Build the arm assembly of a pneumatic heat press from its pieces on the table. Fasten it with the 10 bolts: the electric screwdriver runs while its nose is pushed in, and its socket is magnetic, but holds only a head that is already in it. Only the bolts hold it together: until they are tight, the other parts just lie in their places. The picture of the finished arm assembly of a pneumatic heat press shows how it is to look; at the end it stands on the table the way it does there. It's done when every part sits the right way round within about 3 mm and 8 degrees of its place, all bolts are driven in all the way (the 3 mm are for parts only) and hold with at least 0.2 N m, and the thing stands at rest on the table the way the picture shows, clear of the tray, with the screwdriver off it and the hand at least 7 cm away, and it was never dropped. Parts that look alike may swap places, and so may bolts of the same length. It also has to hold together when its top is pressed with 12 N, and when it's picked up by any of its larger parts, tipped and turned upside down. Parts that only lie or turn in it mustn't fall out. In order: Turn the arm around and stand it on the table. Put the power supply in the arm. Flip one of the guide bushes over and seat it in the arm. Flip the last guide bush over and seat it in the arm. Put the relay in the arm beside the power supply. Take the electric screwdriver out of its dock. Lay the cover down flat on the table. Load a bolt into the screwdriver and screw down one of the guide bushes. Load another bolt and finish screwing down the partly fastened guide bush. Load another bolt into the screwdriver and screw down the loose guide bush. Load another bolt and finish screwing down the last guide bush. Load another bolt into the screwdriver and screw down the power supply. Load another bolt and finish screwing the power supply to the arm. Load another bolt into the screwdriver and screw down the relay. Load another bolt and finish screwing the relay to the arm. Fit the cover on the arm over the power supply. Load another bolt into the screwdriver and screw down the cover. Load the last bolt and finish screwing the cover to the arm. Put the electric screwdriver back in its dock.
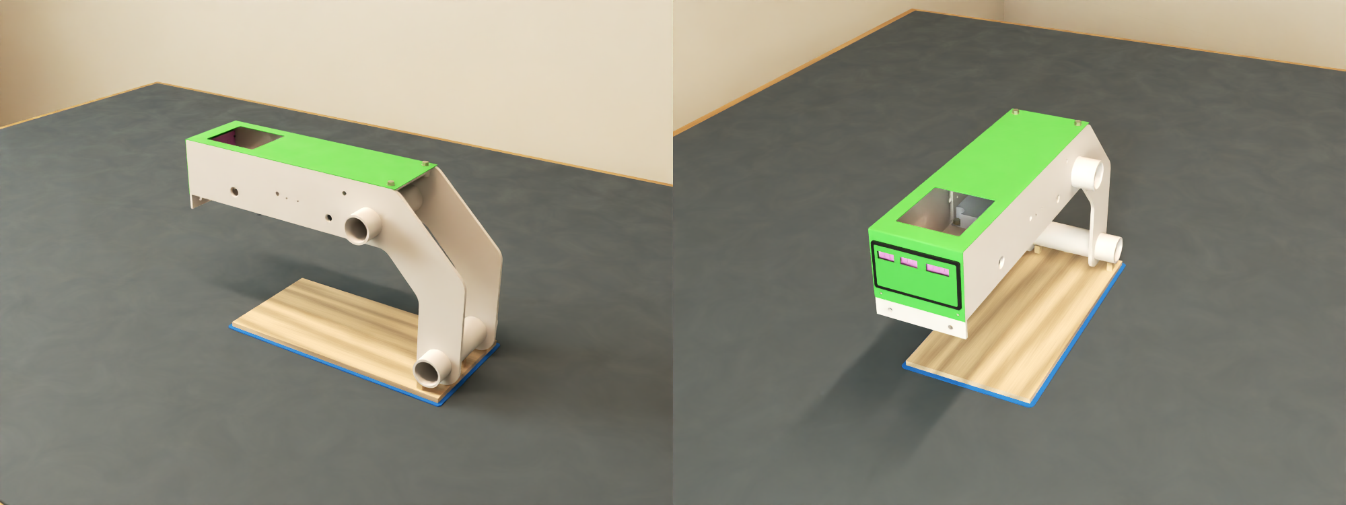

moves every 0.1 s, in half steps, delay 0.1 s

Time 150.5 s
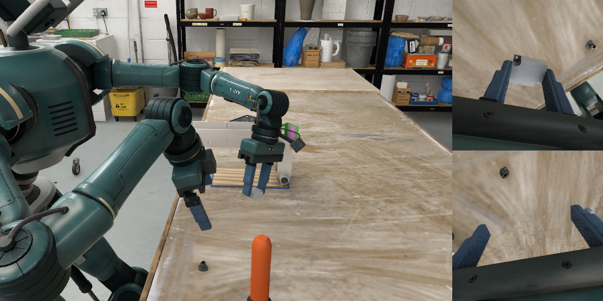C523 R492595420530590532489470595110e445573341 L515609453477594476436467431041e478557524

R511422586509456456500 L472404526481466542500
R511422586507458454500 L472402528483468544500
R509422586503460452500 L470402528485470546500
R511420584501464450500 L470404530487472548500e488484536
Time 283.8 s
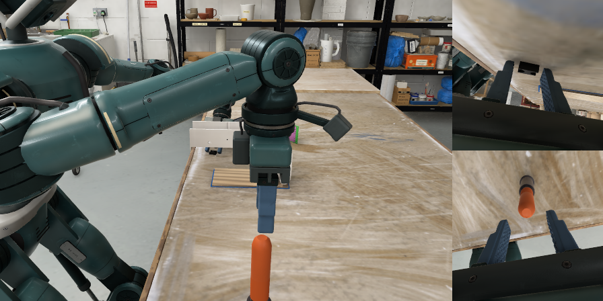C523 R514574362500600499495499400050e446539340 L489637570479570432596500470037e441567576

L500498502
hold
L502494506
L502488512500502498495
L504482516504510492500
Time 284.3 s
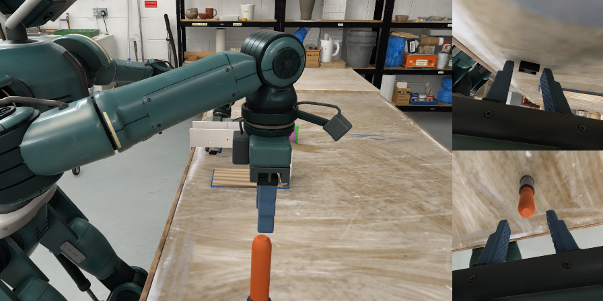C523 R514574362500600499495499400050e446539340 L489636572479571432595500470037e441567576

L504480518508516484500
L504482514510526474500
L502484510514534468500
L500486502515542462500
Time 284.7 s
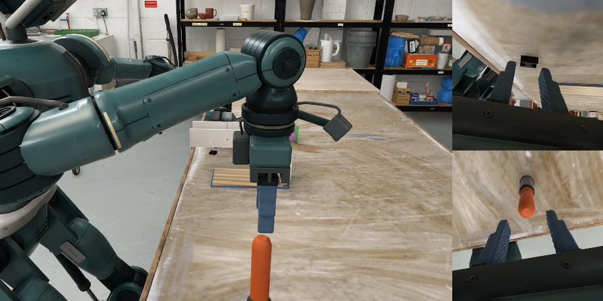C523 R514574362500600499495499400050e446539340 L490633575480577440589489456032e437562580

L498488498517546460500
L498490496517550462500
L500490496518552466500
L500492494520552468500
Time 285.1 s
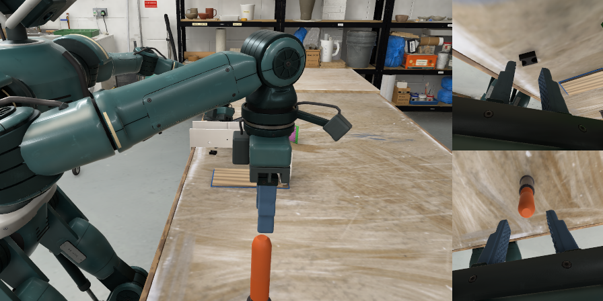C523 R514574362500600499495499400050e446539340 L489630574485589456563474427032e428557584

L500490494522554470500
L498490494522556474500
L498492494522556476500
L498494492522556480500
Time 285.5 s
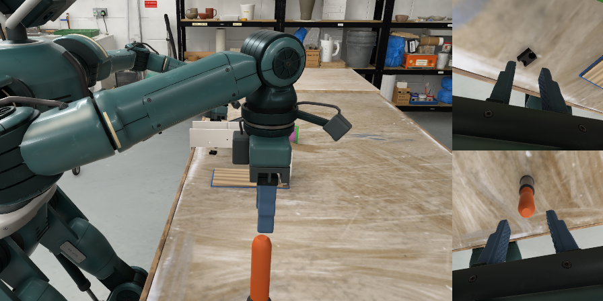C523 R514574362500600499495499400050e446539340 L488629573491597476523478405032e421554586

L498496492522556482500
L498498492522550486500
L498500496520542490500
L500502498514532494500
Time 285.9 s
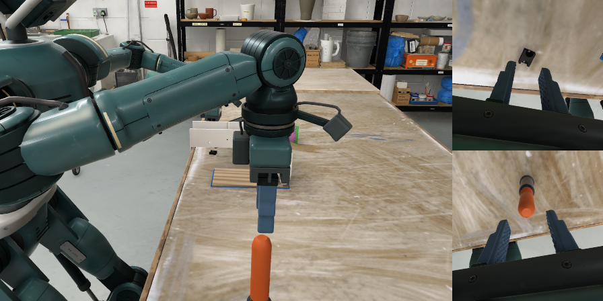C523 R514574362500600499495499400050e446539340 L488628572498600494483494402032e418553587

L500502498508520496500
L500502498504510498500
hold
hold
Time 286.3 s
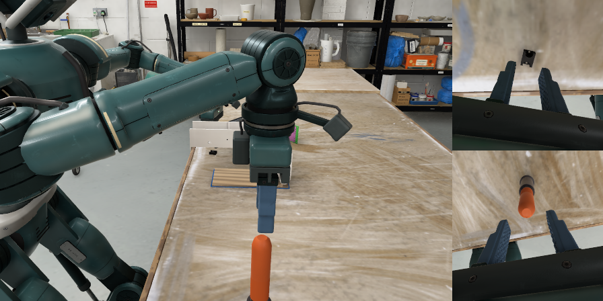C523 R514574362500600499495499400050e446539340 L488629572500600500470500405032e418553587

hold
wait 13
L500502500
L500508502
L500516502500498500500
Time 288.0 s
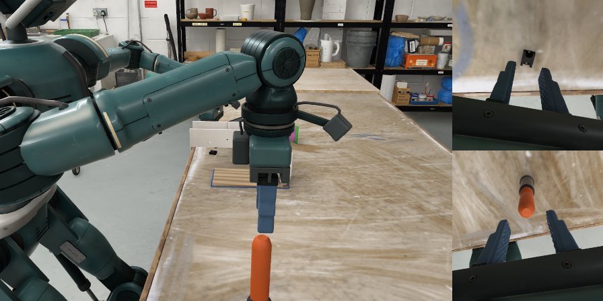C523 R514574362500600499495499400050e446539340 L488629572500600500470500405032e418553587

L500522502
L502528500
L502532498498500502500
L500532498e514500496
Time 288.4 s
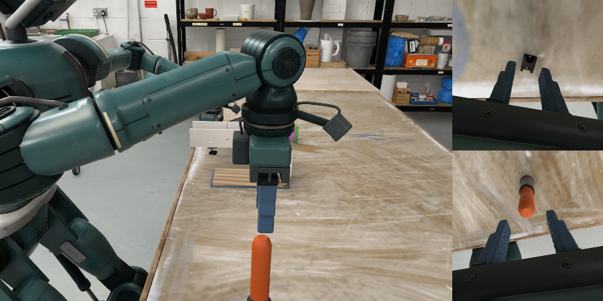C523 R514574362500600499495499400050e446539340 L488635572499600500471499404032e420555587

L500530500
L500522500
L498514500
hold
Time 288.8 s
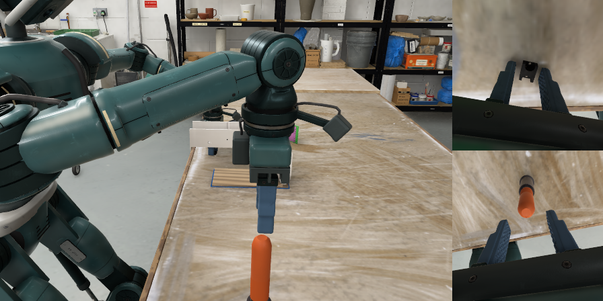C523 R514574362500600499495499400050e446539339 L488640572499600499471499404032e422555586

L500502500
L500500500500500500468
hold
hold
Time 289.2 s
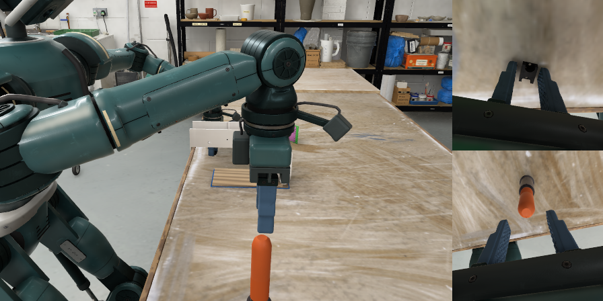C523 R514574362500600499495499400050e446539339 L488640572499600499471499404021e422555586

L502500500
hold
hold
L500500500
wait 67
L500498500
L500492500
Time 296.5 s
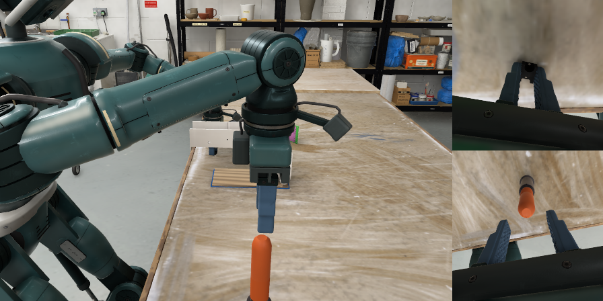C523 R514574362500600499495499400050e446539339 L488640572499600499471499404018e422555586

L500480500
L502464498500504500500
L504448494500512500500
L506434488500522500500
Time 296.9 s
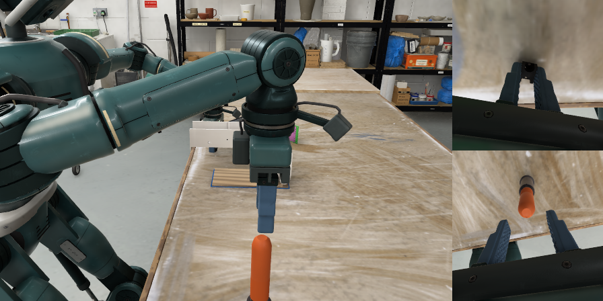C523 R514574362500600499495499400050e446539339 L488634572499600499469499405018e420553587

L512424478500532500500
L518418468500540500500
L525418456500546500500
L533422448500550500500
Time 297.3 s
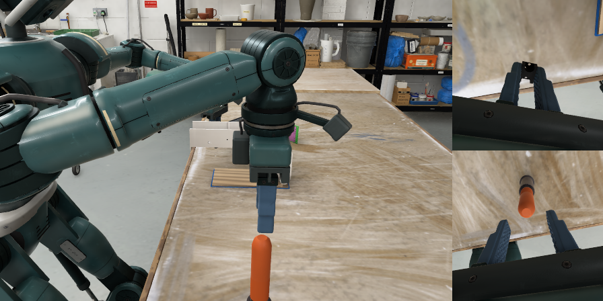C523 R514574362500600499495499400050e446539339 L491618567500600499446499416018e422552586

L537428442500550500500
L541432435500550500500
L541436431500548502500
L539440427500548502500e564486471
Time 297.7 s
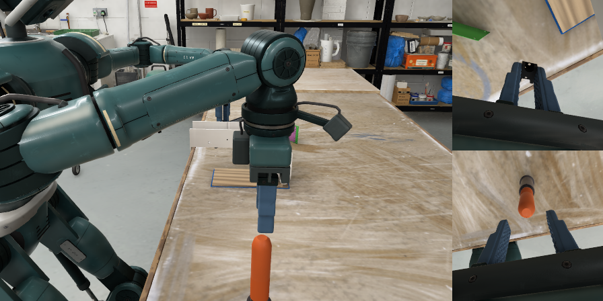C523 R514574362500600499495499400050e446539339 L498605556500600500422500437018e430551584

L539444425500548500500
L541450423498550498500
L543464423498548500500
L545474425500546500500
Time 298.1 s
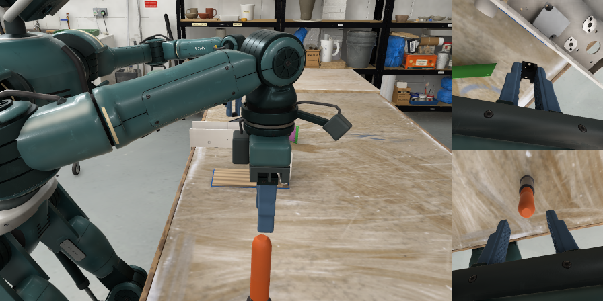C523 R514574362500600499495499400050e445538339 L508592539499600499404499473018e447548575

L541494433500542500500
L531522450500532500500
L520544468500522498500e520508482
L510556486500512498500
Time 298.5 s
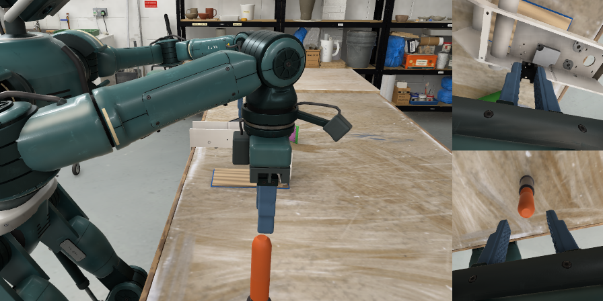C523 R515574362500600499495499400050e445538339 L516593527498600500400498501018e456549567

L504554496
L502546502
L500534504
L500520504
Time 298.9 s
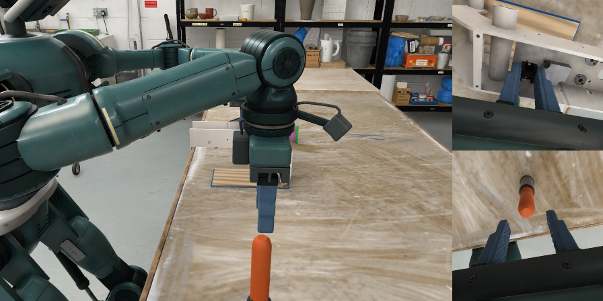C523 R515574362500600499495499400050e445538339 L517603526499600500400499504018e456552567

L500512502
L500504502
hold
hold
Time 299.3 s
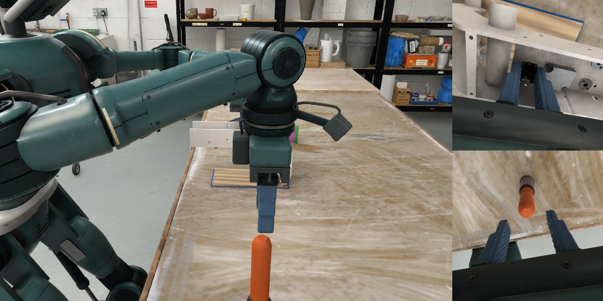C523 R515574362500600499495499400050e445538339 L517605526499600500400499504018e455553567

hold
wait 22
L500502502
hold
L502506506
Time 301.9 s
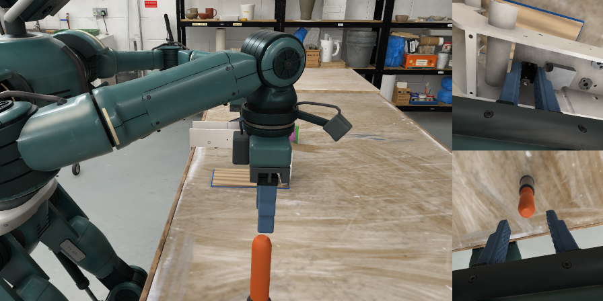C523 R515574362500600499495499400050e445538339 L517605527499600500400499504018e455553567

L502508506
L502508506
L500506504
L500506504
